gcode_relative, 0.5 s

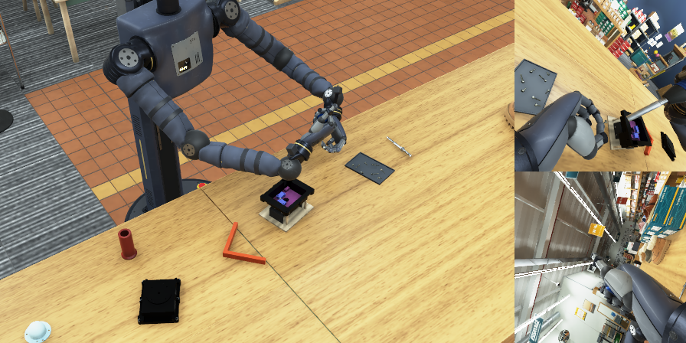R 600 83 350, -58 63 52, 79 60 14, 0, tips 70 92 79, 21 38 76, 5 31 68, -11 30 67, -28 41 75. L 590 144 117, -4 -96 -26, -95 -4 30, 0, tips 18 -39 106, 19 -51 108, 7 -45 63, -10 -43 56, -22 -42 51. Base. Camera 1418 -1171 1415, -48 56 -67, 76 65 -1

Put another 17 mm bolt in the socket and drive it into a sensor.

T1 G91 G1 X-1.6 Y2.8 Z-4.0 A0.1 B0.0 C0.2 S0.0
T2 G91 G1 X1.7 Y-23.5 Z11.8 A-1.7 B-0.3 C-1.6 S0.0
